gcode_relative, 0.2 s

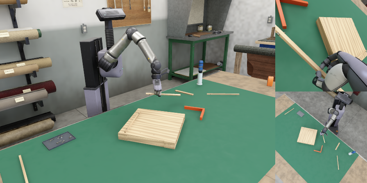R 464 -255 96, -10 37 -92, 24 -89 -38, 0, tips 15 31 90, 16 48 91, 5 37 53, -9 36 46. Base. Camera 676 -1588 654, -24 90 -37, 97 24 -4

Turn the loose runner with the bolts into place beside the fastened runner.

M100 (base) -0.3 0.9 -0.4
